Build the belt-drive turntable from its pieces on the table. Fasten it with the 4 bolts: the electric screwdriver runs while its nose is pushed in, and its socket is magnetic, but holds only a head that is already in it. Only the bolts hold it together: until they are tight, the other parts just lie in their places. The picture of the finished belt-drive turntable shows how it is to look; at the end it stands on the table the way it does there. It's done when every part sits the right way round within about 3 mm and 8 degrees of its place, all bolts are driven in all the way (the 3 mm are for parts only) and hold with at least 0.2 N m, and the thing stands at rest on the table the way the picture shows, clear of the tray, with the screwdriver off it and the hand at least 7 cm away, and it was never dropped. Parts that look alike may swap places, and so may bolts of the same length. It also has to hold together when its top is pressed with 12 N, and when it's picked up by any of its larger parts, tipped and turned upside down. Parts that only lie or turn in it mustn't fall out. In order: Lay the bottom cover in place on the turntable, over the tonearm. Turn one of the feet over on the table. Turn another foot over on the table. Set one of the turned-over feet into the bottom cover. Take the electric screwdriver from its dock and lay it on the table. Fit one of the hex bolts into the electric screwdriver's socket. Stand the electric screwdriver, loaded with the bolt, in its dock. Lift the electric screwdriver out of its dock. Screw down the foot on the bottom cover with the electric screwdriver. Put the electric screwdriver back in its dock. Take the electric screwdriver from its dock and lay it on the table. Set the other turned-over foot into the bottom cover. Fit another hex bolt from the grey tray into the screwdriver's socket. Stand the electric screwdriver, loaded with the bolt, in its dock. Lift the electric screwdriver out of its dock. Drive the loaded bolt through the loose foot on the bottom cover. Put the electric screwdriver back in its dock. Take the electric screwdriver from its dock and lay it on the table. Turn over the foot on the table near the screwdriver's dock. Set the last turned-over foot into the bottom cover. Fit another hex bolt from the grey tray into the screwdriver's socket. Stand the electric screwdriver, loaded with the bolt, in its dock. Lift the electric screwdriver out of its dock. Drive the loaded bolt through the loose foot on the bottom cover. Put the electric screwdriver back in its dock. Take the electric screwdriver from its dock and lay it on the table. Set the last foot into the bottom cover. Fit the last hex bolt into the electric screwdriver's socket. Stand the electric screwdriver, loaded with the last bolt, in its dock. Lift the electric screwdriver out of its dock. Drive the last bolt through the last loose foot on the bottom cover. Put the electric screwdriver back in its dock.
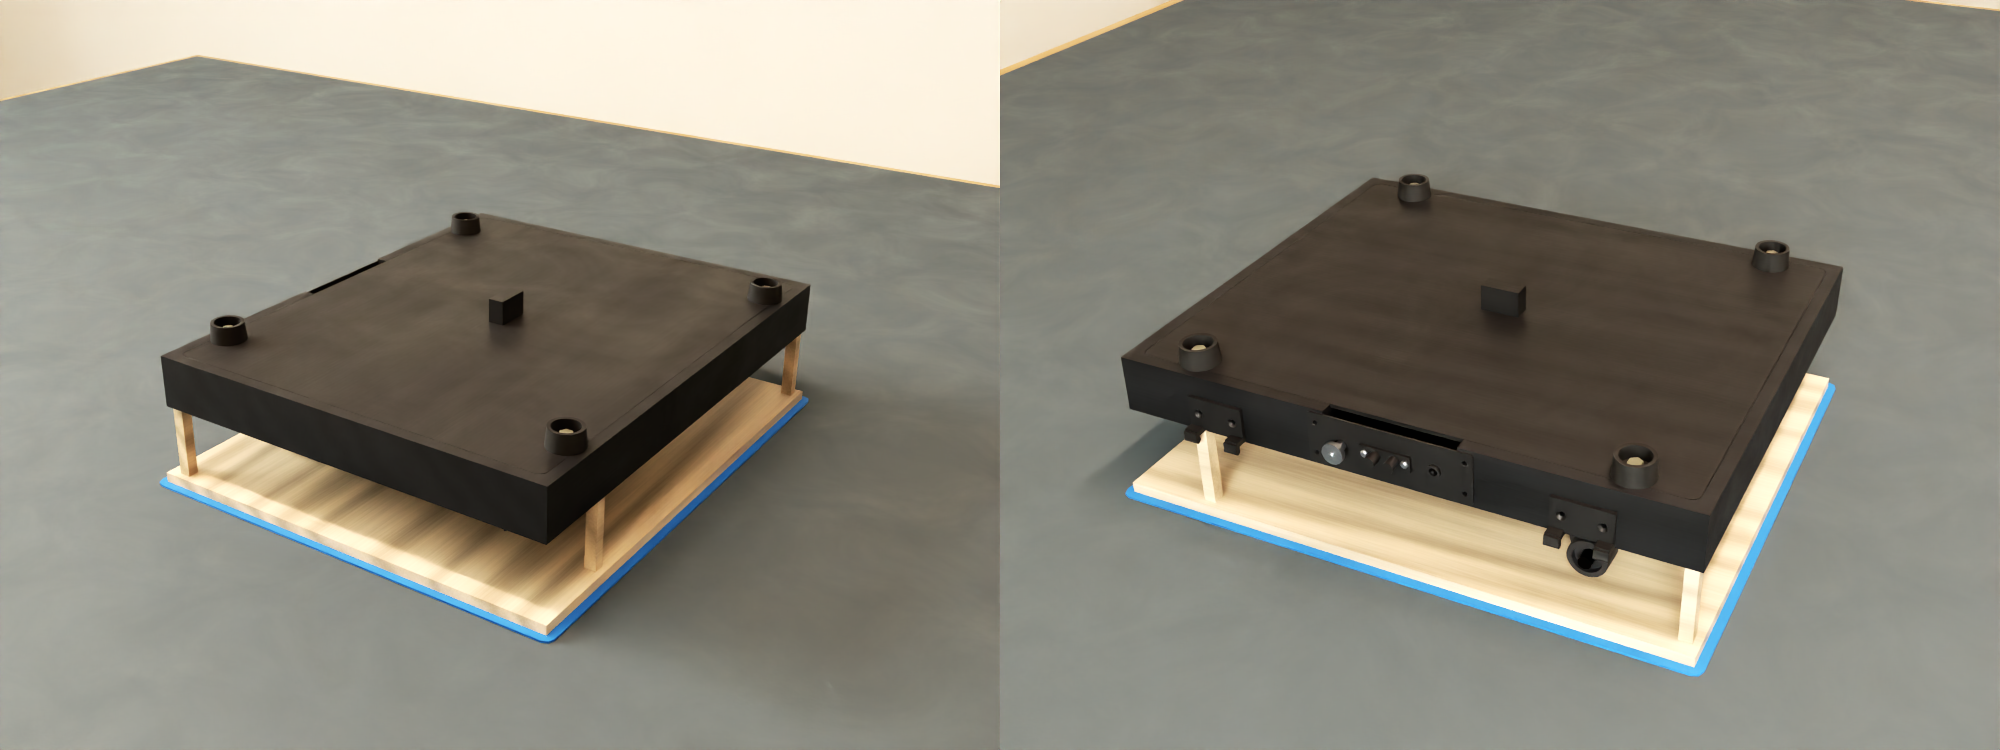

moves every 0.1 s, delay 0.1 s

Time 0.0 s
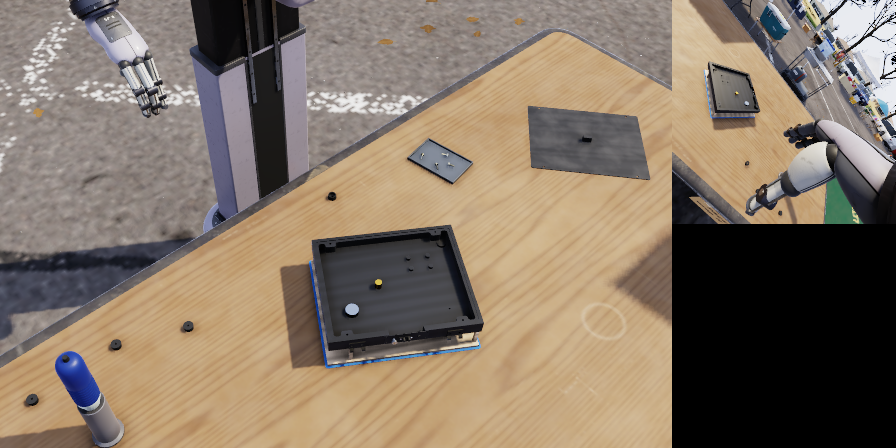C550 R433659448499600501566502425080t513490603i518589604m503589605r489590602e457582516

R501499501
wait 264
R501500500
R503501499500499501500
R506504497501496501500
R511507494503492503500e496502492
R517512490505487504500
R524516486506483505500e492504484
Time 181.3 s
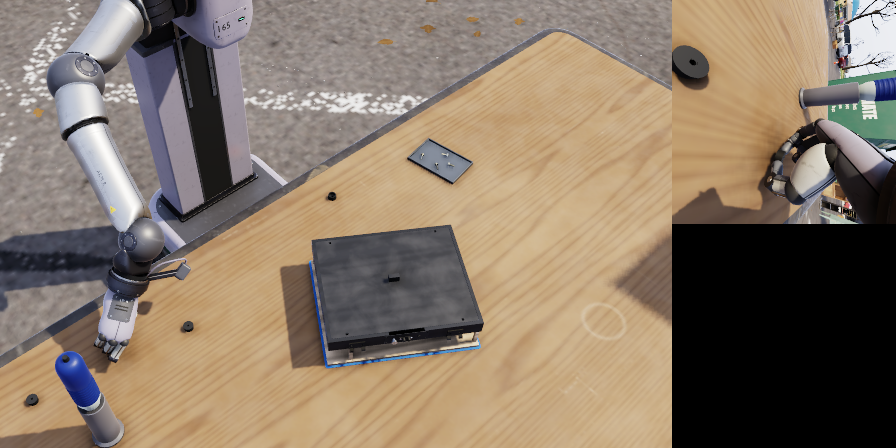C550 R411753398462592506499506400006t515525590i515551591m505537557r492535551e394681480

R499497502500500473500
R499498501500500473500
R499499501499500473500
R499501501500500473500e474513511
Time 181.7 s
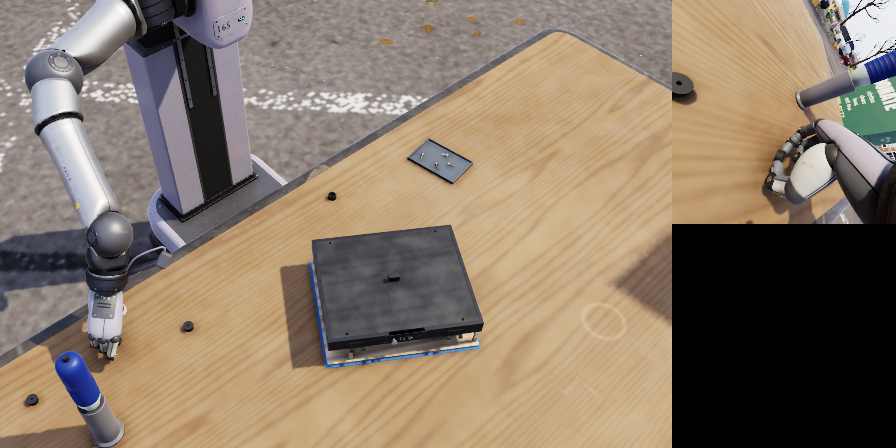C550 R412753398489599506501506400006t515525590i515551591m505537557r492535551e385682483

R499501501500500473500
R498501501500500473500t499502499
R498501500500500473500
R499502500500501473500
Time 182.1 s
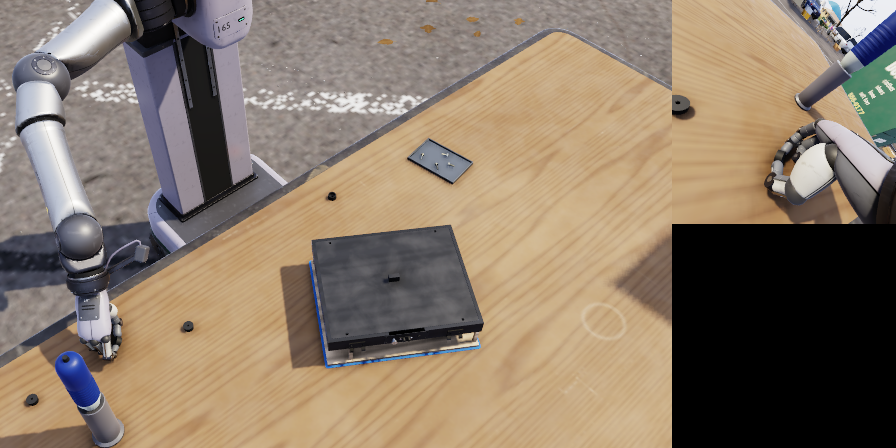C550 R412754398518598507503507400006t515525590i515551591m505537557r492535551e379686486

R499502500499501474500i500497500
R499502500499501476500
R499501500499500479500
R499501501500500484500t501502500
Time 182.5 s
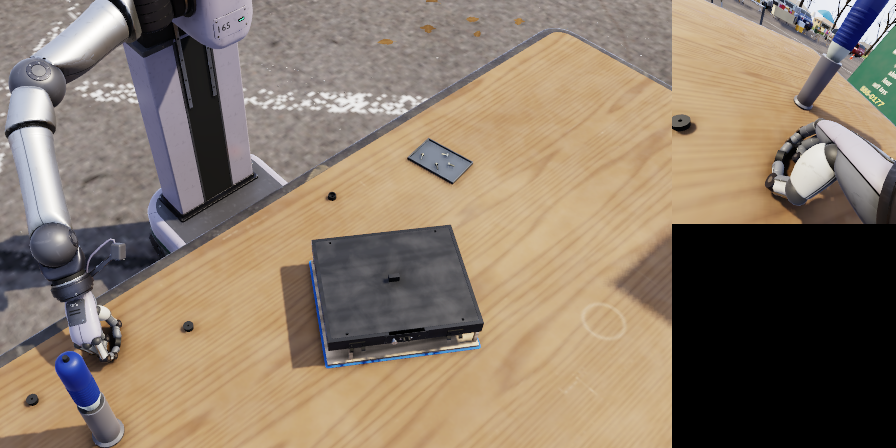C550 R413755398542590507504506400006t514526590i515551592m505537557r492535551e376690487

R500500501500500488500
R500500501
R501500501i501497498
Rt500502499
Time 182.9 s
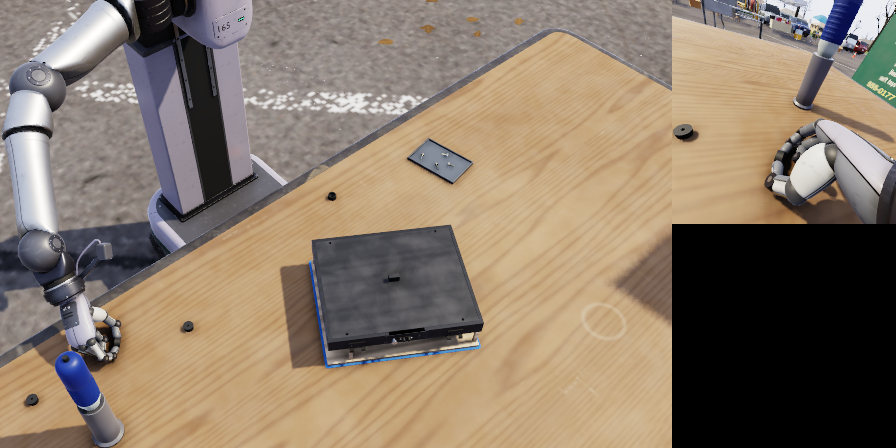C550 R413755398551586507505506400006t515525590i515551592m505537557r492535551e376692488

hold
Ri500498499
hold
hold
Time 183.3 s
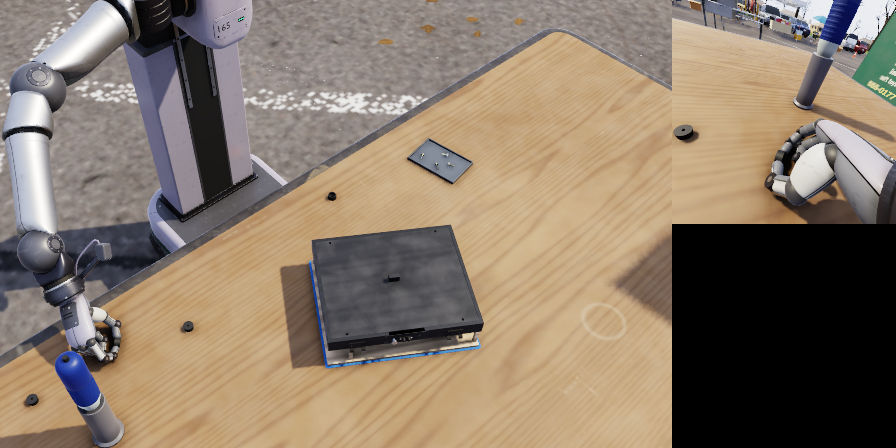C550 R413755398551585507505506400006t515525590i515551592m505537557r492535551e376692488

hold
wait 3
R501500501
R501501501
hold
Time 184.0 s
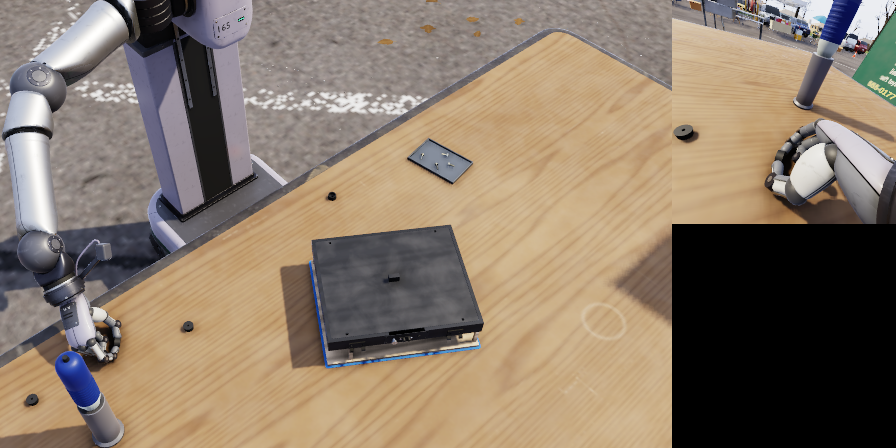C550 R413755398551585507505506400006t515525590i515551592m505537557r492535551e376692488

R501502501
hold
R501502501
R501502501
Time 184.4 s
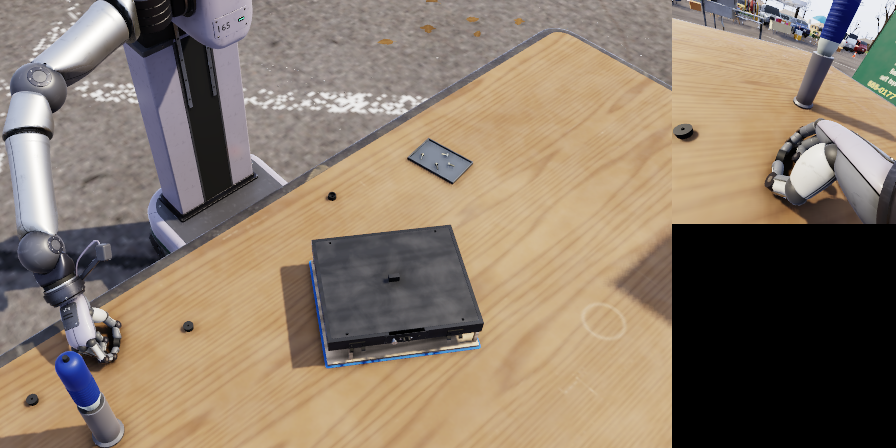C550 R413755398552585507505505400005t515526590i515551591m505537557r492535551e376692488

R501499501
hold
hold
hold
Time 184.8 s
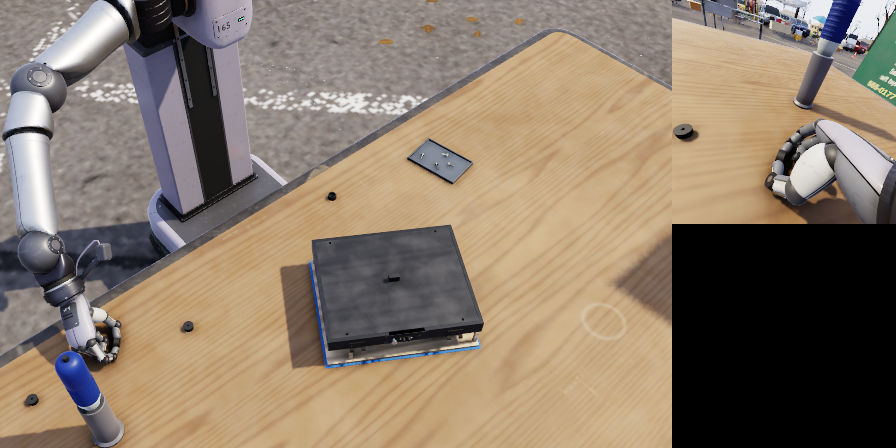C550 R413755398552585507505506400006t515526590i515551591m505537557r492535551e376692488

hold
hold
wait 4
Rt500501500i500499500
Rt500500499i500499500
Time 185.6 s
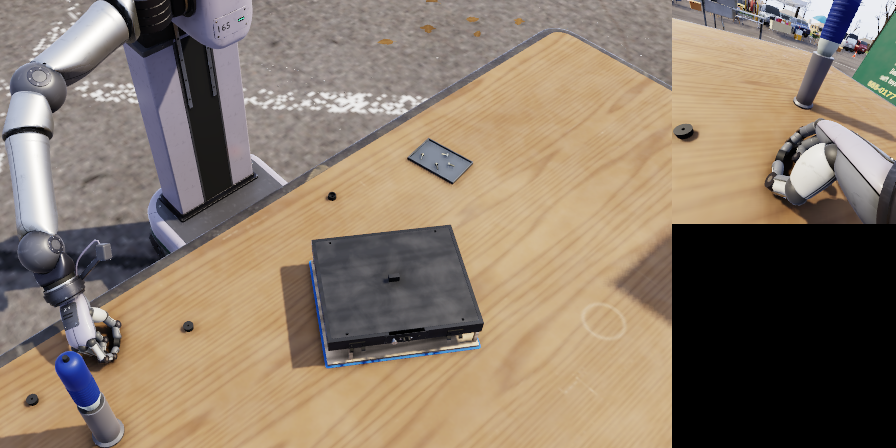C550 R413755398551585507505506400006t515526590i515551591m505537557r492535551e376692488

Rt500498500i500501500
Rt500497501i500503500
Rt500495502i500504500
Rt499492501i499509500m500500501r500500501
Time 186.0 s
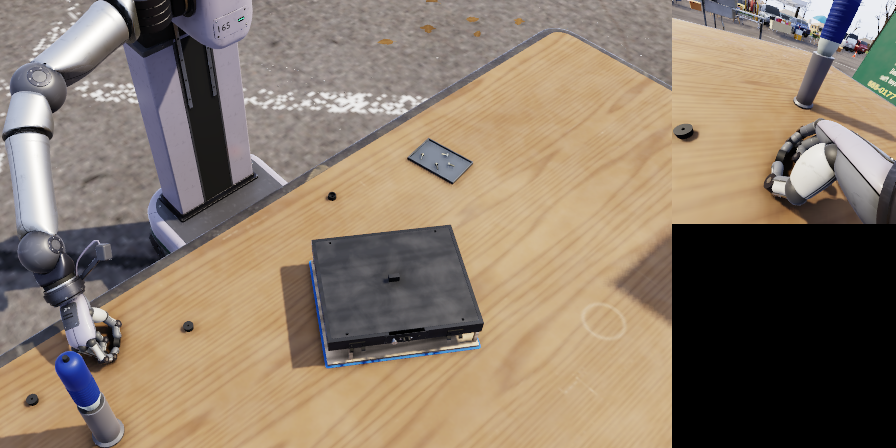C550 R413755398551585507505506400009t515523590i515553591m505537557r492535551e376692488

Rt499495500i498510500m500500503r500499503
Ri498509500m500500504r500499503
Ri499506500r500499503
Ri499504500m500500502
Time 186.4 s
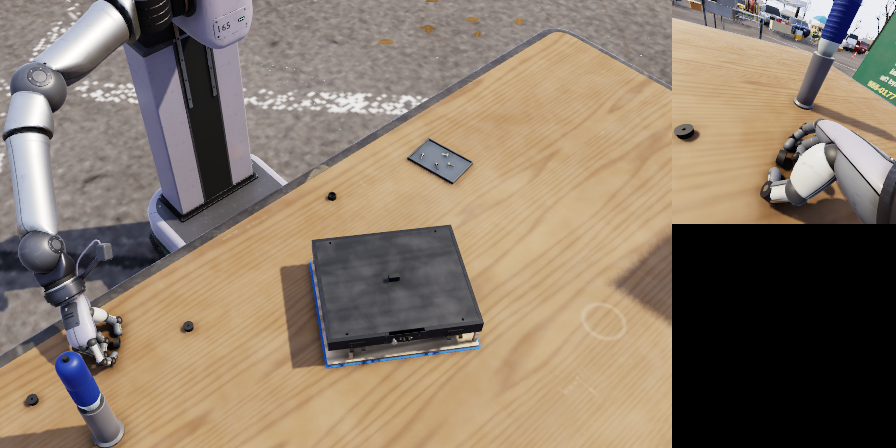C550 R413755398551585507505505400019t514517590i514562591m505537561r492534554e376692488

R501499500
R501497500
R501493500i500501501
R501488500i500500501
R500482501i500497500
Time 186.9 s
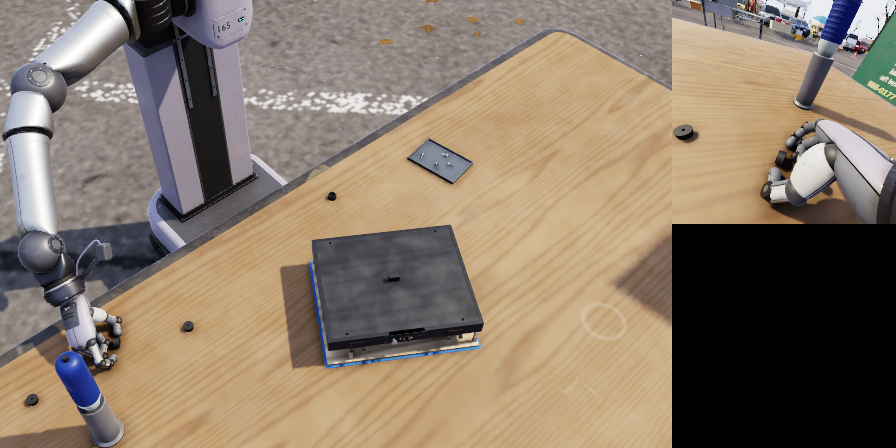C550 R413755398551585507505506400021t514517590i513565591m505537562r492534555e376691488

R501479501
R501480501i500497500
hold
Ri500499500
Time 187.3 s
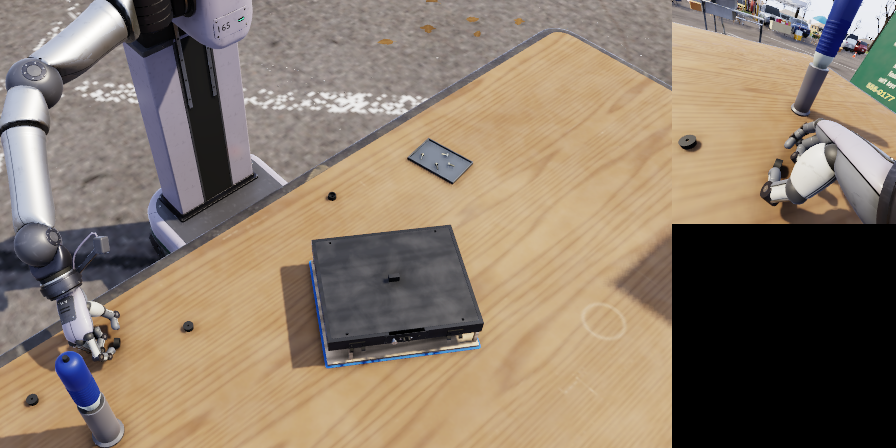C550 R413749398551585507505506400019t514517590i514562591m505537562r492534555e374689489

hold
hold
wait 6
R501498502499500503500
R501496502499500507500
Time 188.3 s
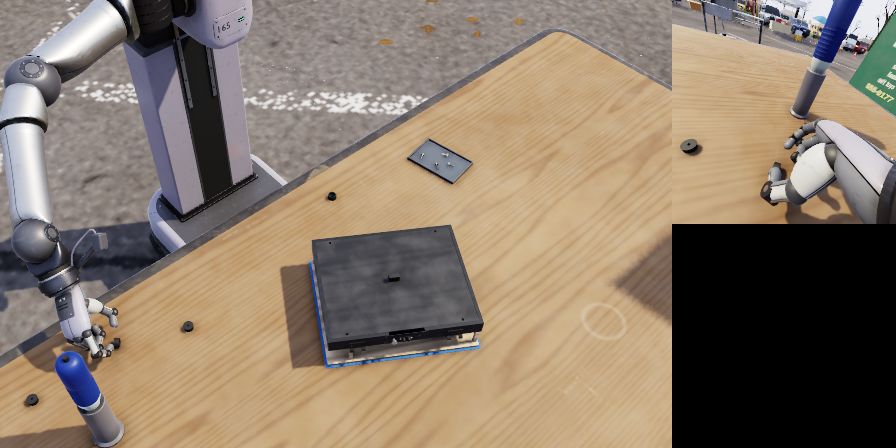C550 R413748398551585507505506400019t514518590i514561591m505537562r492534555e374689489

R501494502499500512500
R501493502499500517500
R502492502499500523500
R502491502498500527500
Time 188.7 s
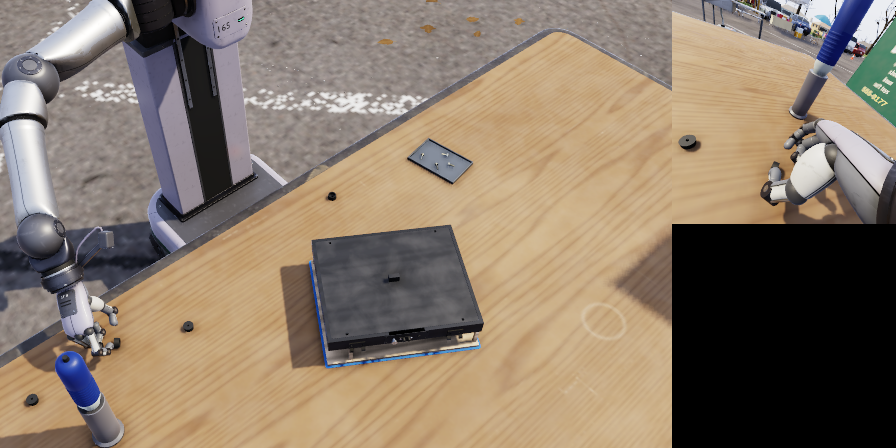C550 R413747398540591507504505400019t514517590i514561591m505537562r492534555e374687489

R502489502498501531500
R501489501497501532500
R502489501497501533500
R502489501497500531500
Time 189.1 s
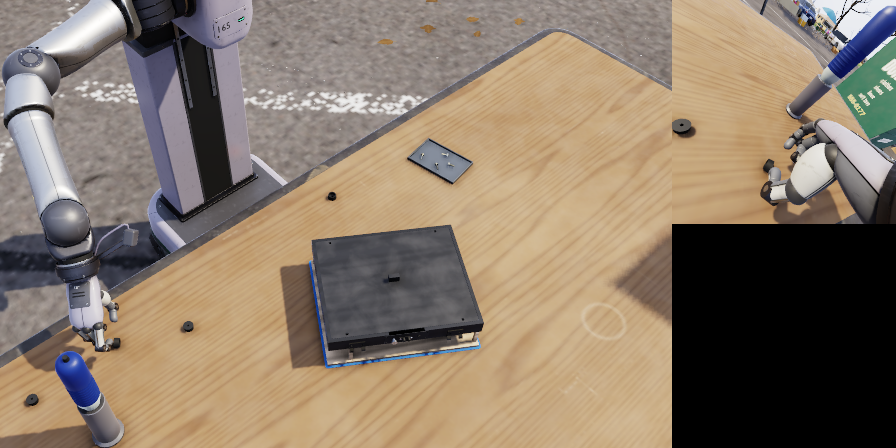C550 R413745399511599505503504400019t514517590i514561591m505537562r492534555e377683487

R502490501498500528500
R501491501498500524500
R501493502498500519500
R501495502499500514500
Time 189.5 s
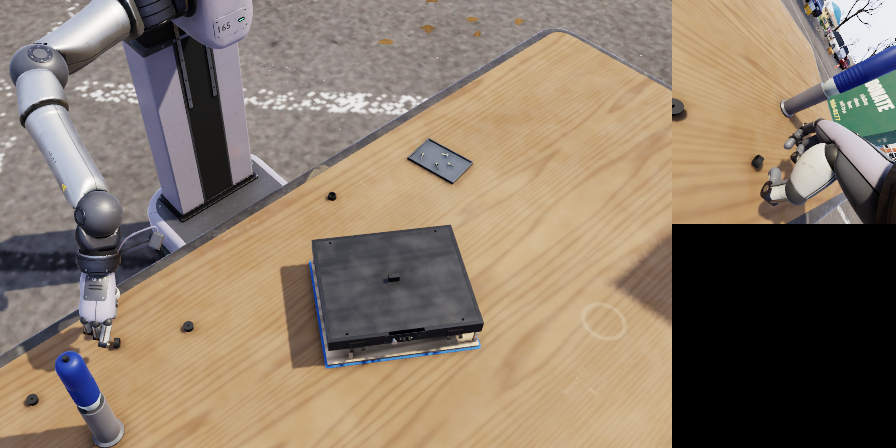C550 R412742398482598502502502400019t514517590i514561591m505537562r492534555e382680485

hold
hold
hold
hold
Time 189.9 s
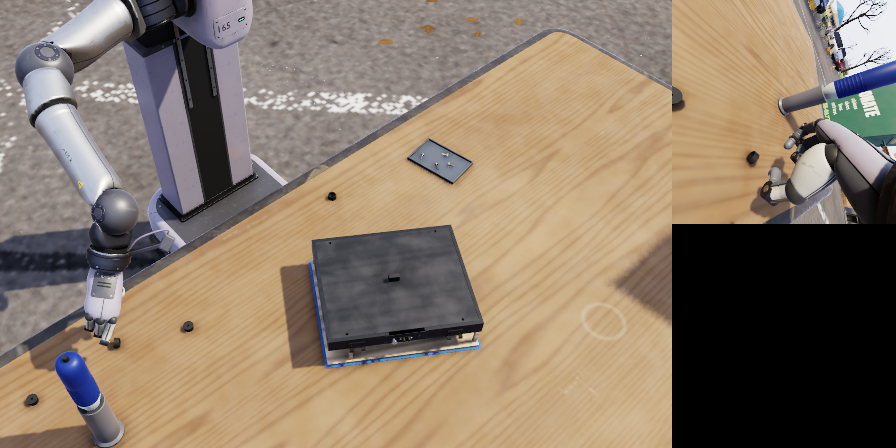C550 R412741399473596501501502400019t514517590i514561591m505537562r492534555e383679484

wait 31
R500499501500500502500
R501501501500501506500e507503497
R501504500500501512500
R502506499501501518500
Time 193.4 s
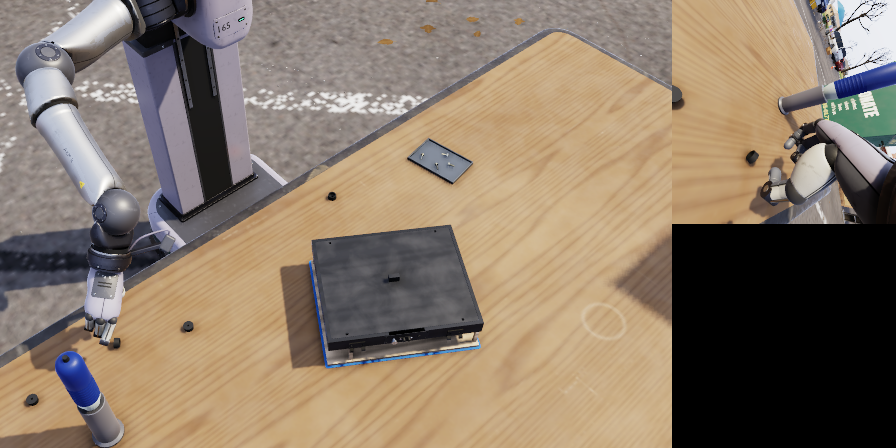C550 R412741399470595501501502400019t514517590i514561591m505537562r492534555e385680483

R502508499501501522500
R502509499501501525500
R502510499501501526500
R501510499501501526500
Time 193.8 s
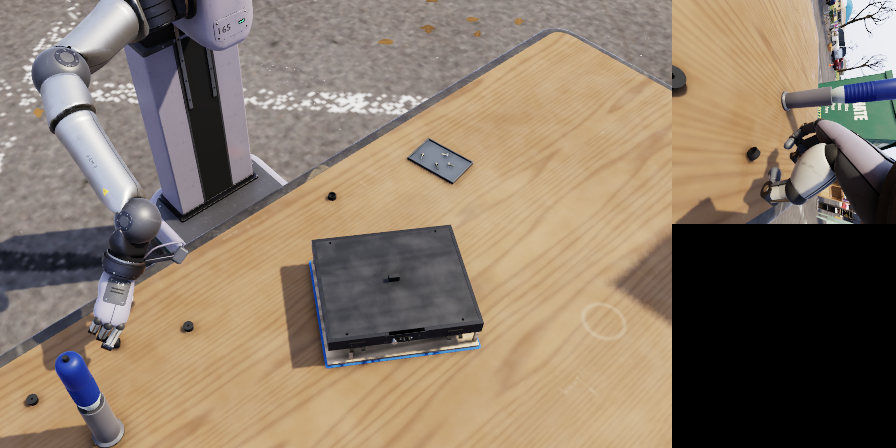C550 R412744398450586503499503400019t514517590i514561591m505537562r492534555e395680480

R501511499501501525500
R501515500501501522500
R501518500501500517500
R501519501501500511500
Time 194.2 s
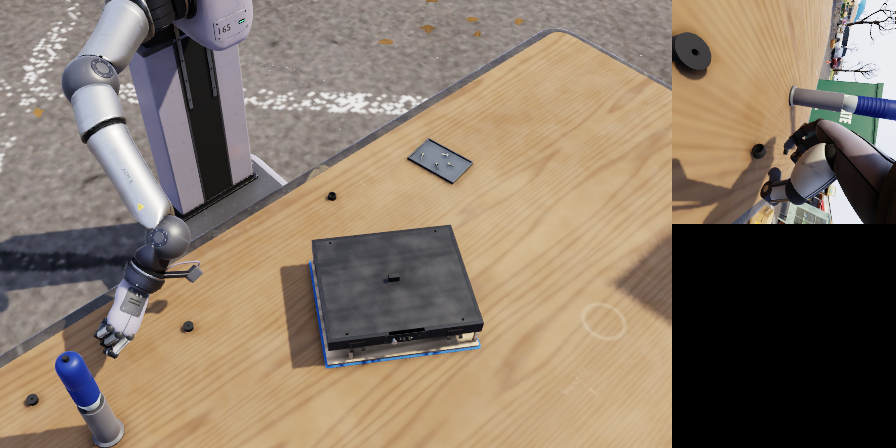C550 R411747398430571504497503400019t514517590i514561591m505537562r492534555e407684478

R500517501500500506500
R500514501
R500510501
R500506501
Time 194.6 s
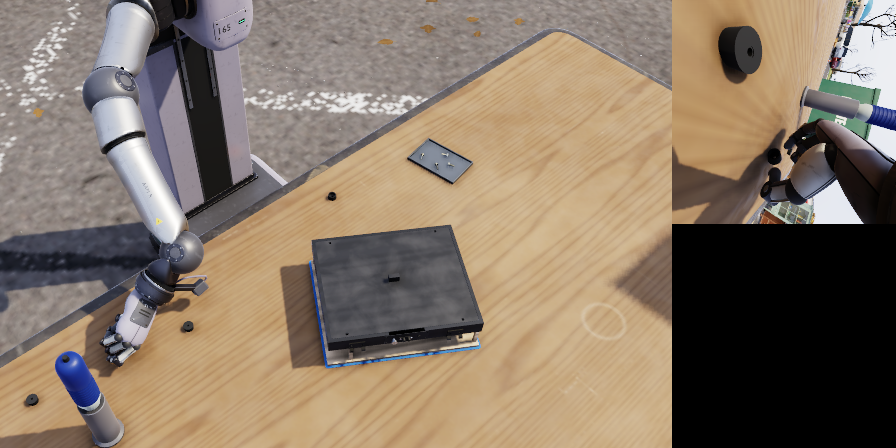C550 R411753398425566505497504400019t514517590i514561591m505537562r492534555e411687478

hold
hold
hold
hold
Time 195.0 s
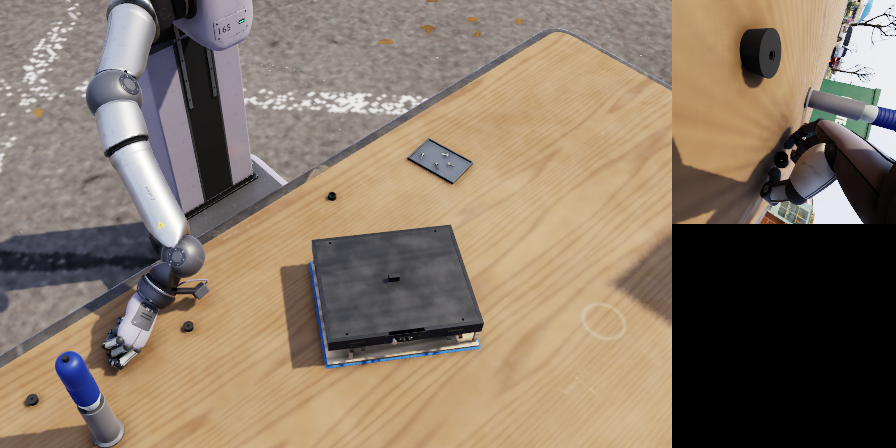C550 R411754398425566504497503400019t514517590i514561591m505537562r492534555e411688478

hold
hold
hold
hold
hold
hold
hold
hold
hold
hold
hold
R500500501
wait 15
R501500501
hold
Ri500500501
hold
R500500501
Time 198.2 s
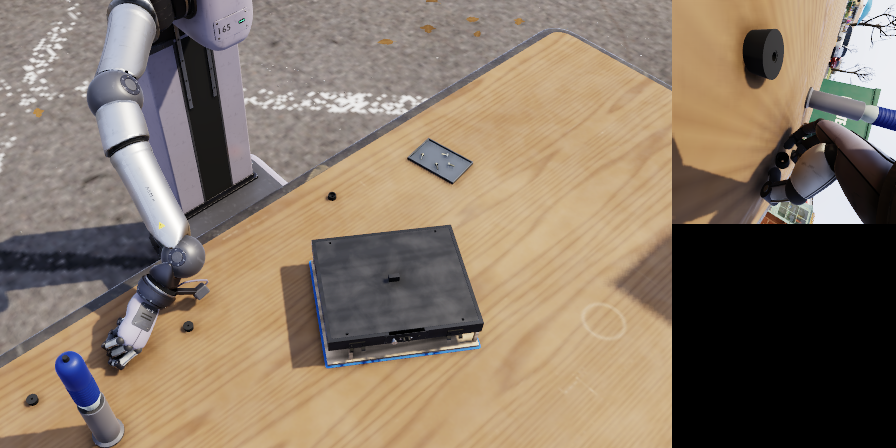C550 R411754398425566504497503400019t514518590i514561591m505537562r492534555e412688478

hold
hold
hold
hold
Ri500500499
hold
hold
hold
hold
hold
Ri500500501
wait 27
R499499501t500501500i500499500
R498499501t501505500i501495500
hold
Ri501495500
Ri500495500
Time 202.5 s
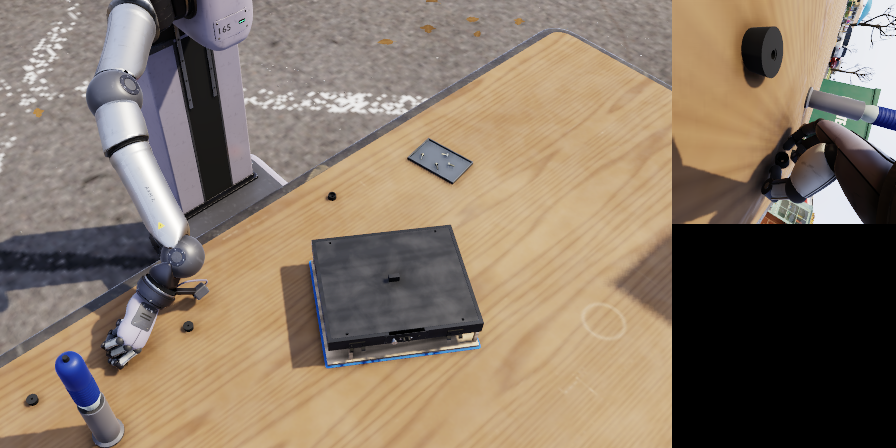C550 R411754397425566504497503400013t514522590i514558591m505537562r492534555e411688478

Rt500501500i500495500
Rt500502500i501495500
Rt500503500i501495500
Rt500503500i501495500
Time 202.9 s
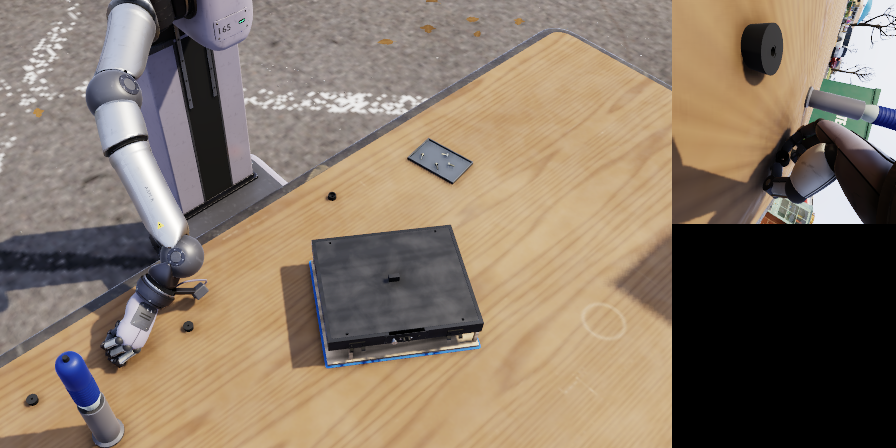C550 R411754398425566504497503400008t515524590i515553592m505537562r492534555e411688478

Ri500497500
Rt500501499i500498499r500500499
R500500501m500500498r500500498
Rt500502499i500497499m500500497
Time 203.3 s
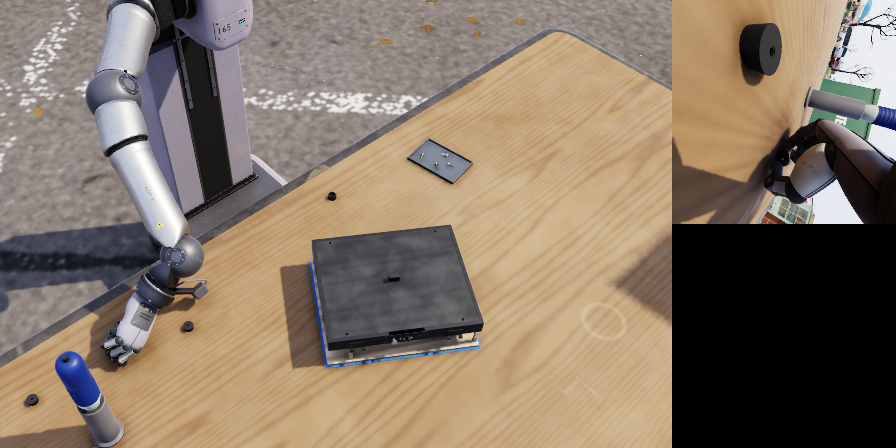C550 R411754397425566504497503400007t514525591i515551592m505537562r492534555e411688478

Rr500500498
Rm500500498r500500498
Rm500500498r500501498
hold
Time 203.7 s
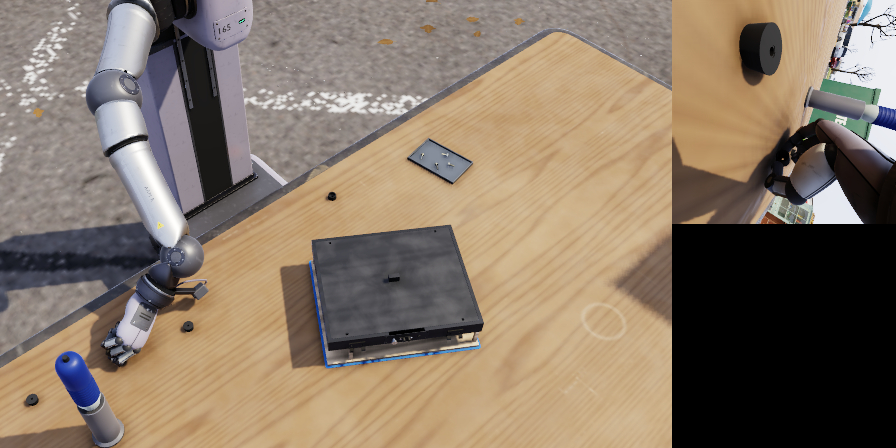C550 R411754397425566504497503400006t514525590i515551592m506537558r492534552e411688478

Rt500502499
hold
hold
R500497501501500498500
R500494502501500495500
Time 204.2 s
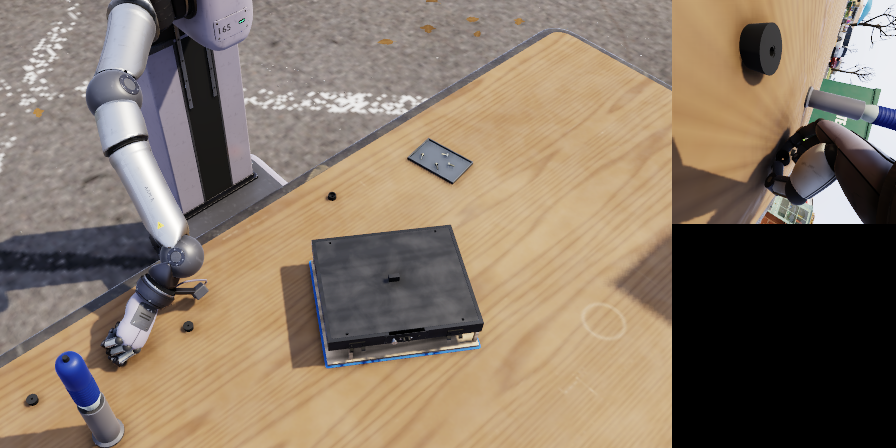C550 R411754397425566504497503400006t514525590i515551592m506537557r492535551e411688478

R500493501501500490500
R499493501500500486500
R499495501500500481500
R499496501500500477500i501496498
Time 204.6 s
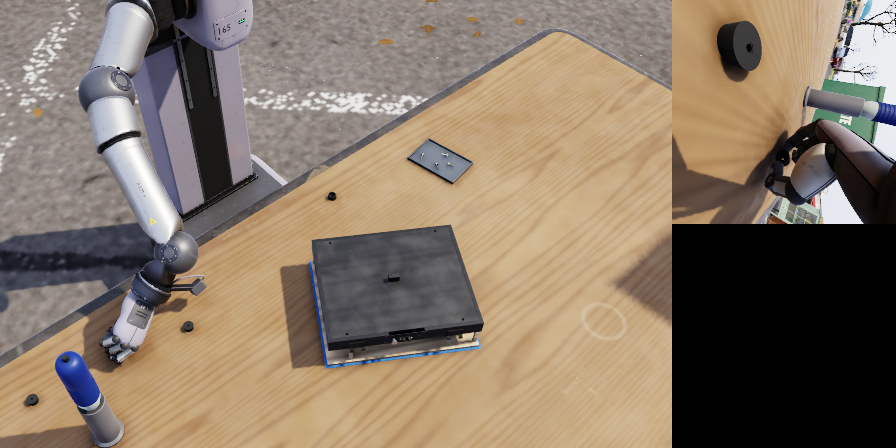C550 R411753398432573505498505400006t514525590i515551592m506537557r492535551e406685478

R499496501500500475500
R499497501500500474500t500502500
R499497501500500473500
R499497500500500473500i500497499
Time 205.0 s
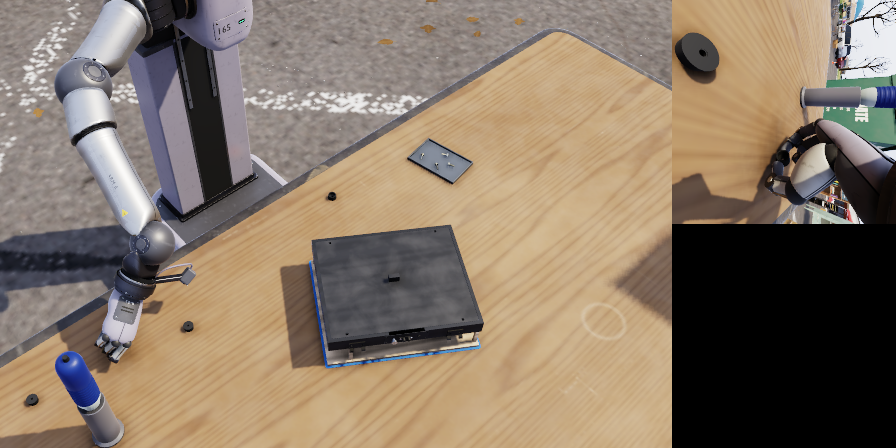C550 R411753398452588506499506400006t514525590i515550592m506537557r492535551e396683480

R498497501500500473500
R498497501500500473500
R498498501500500473500
R499499501500500473500
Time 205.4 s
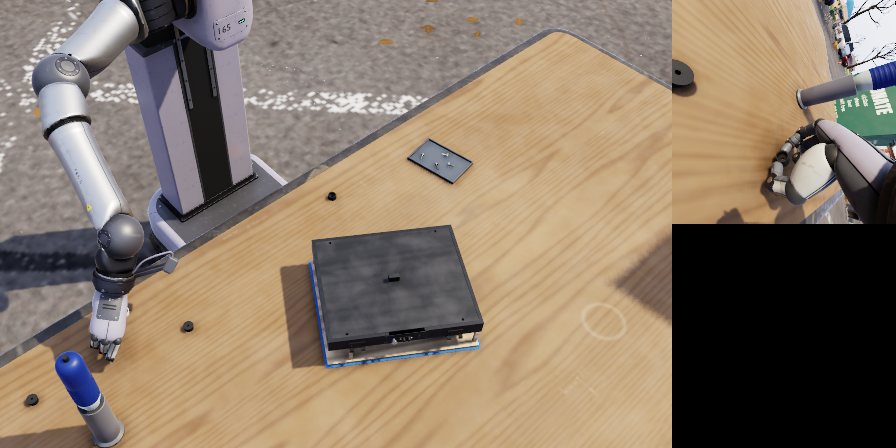C550 R411753398479597506501507400006t514525591i515550592m506537557r492535551e386683483

R499500500499500473500
R499502501500500473500
R499502501500500473500
R499502501500500473500
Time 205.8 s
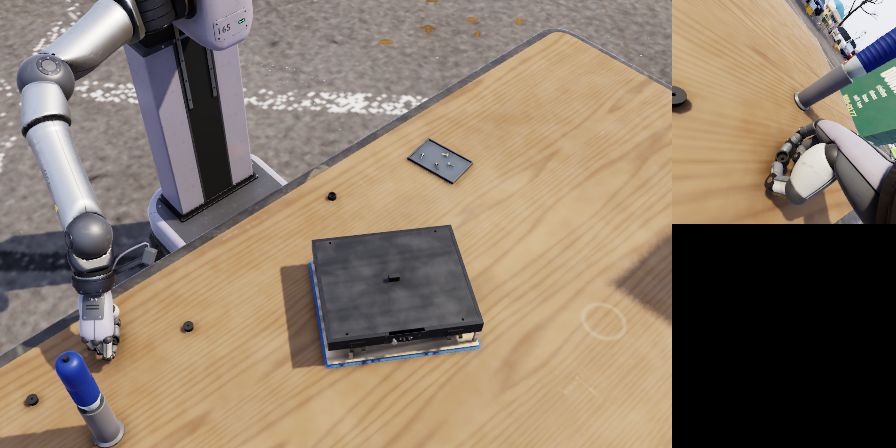C550 R412754398507600507503507400006t514525591i515550592m506537557r492535551e380686485

R499501501500500473500
R498501500499500474500
R499501500499501476500
R499501501499501479500
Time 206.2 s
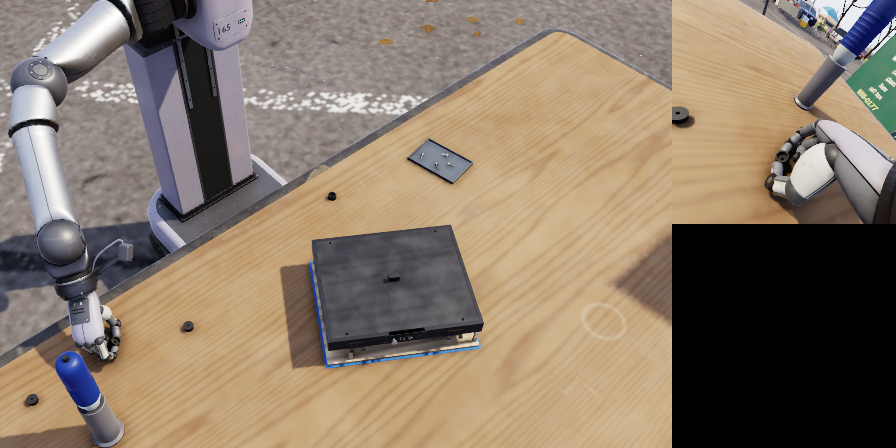C550 R412755398534594508505506400006t514525591i515550592m506537557r492535551e377690487

R500501501499501483500
R500500501500500487500
hold
R501499501
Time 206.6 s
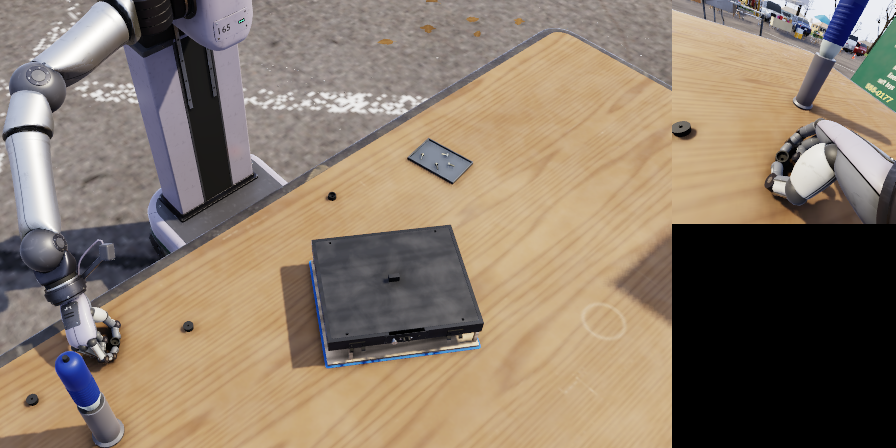C550 R412755398550586507505505400006t514525591i515550592m506537557r492535551e376692488

hold
hold
hold
hold
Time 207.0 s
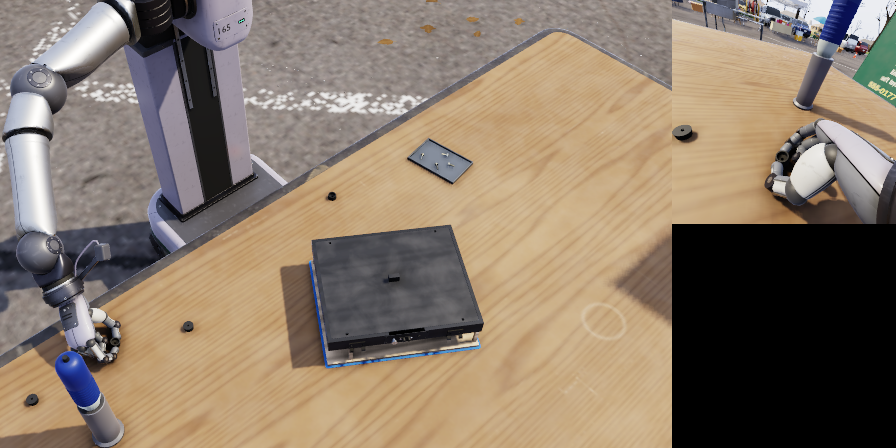C550 R413755398552585507506505400006t514525591i515550592m506537557r492535551e376693488

hold
hold
Rt501503499
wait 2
R501500501
hold
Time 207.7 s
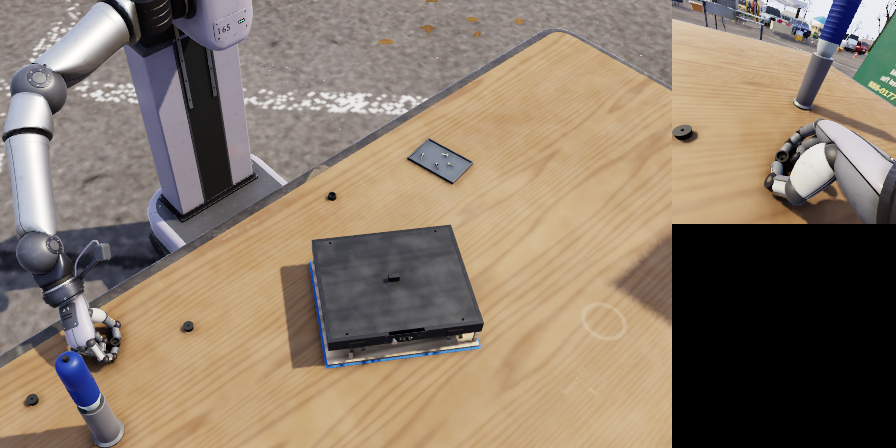C550 R413755398552585507505505400006t515525591i515550592m506537557r492535551e376693488

R500501501
hold
R500501501
R500502501
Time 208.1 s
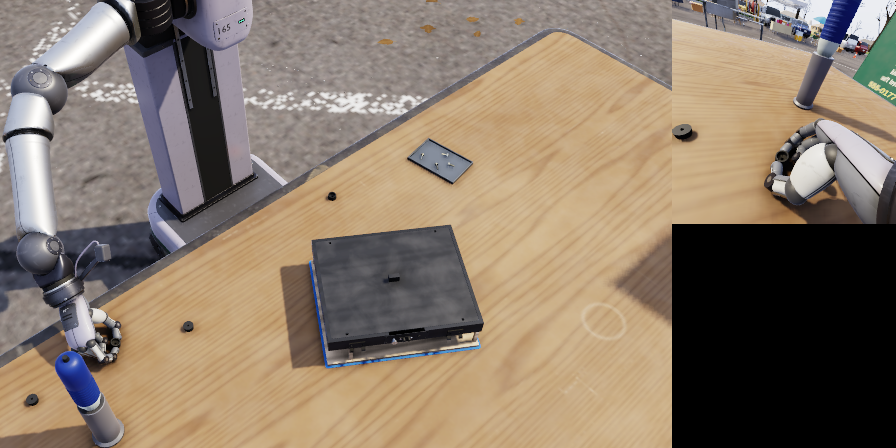C550 R413755398552585507506505400006t515525591i515550592m506537557r492535551e376693488

R500499501
hold
hold
hold
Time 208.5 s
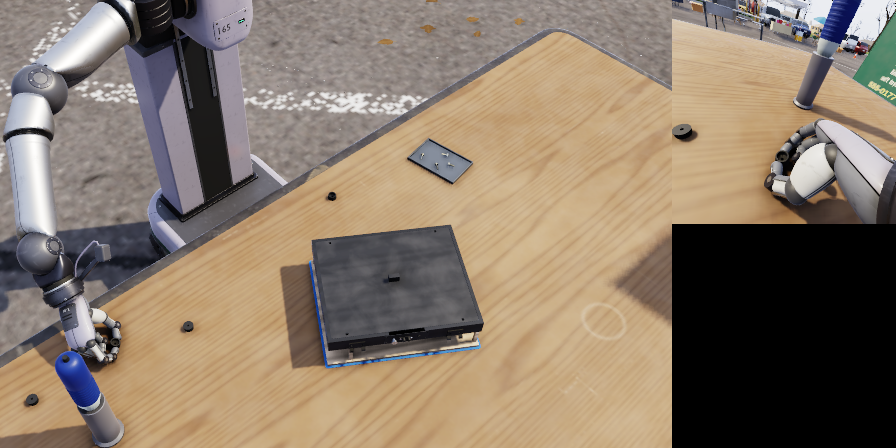C550 R413755398552585507506505400006t515525591i515550592m506537557r492535551e376693488

hold
R501499501t500502499
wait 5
Rt500501500i500499500
Rt500499500i500501500
Rt500498500i500502500
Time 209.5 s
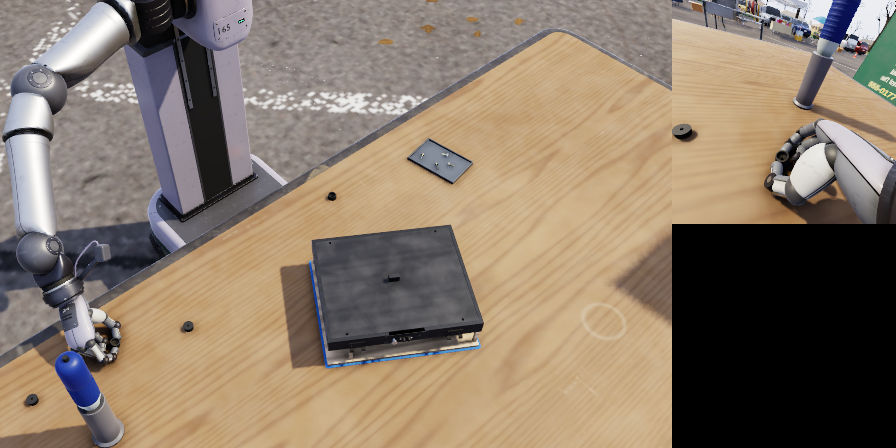C550 R413755398552585507505505400006t515525591i515550592m506537557r492535551e376693488

Rt500497500i500503500
Rt499496500i499504500
Rt499493500i499511500m500500502r500500501
Rt499496500i498511500m500500503r500499503
